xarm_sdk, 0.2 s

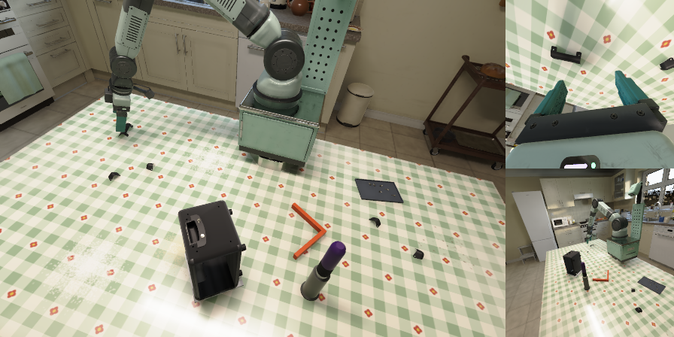R 153 -557 104, 8 -31 -95, 76 64 -15, 89. Camera 764 76 651, -70 -14 -70, -28 95 9
arm.set_servo_cartesian([153.0, -557.2, 104.0, -171.2, 16.6, 132.7])
arm.set_gripper_position(809)

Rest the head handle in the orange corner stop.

arm.set_servo_cartesian([122.8, -580.7, 82.8, -175.9, 21.7, 119.6])
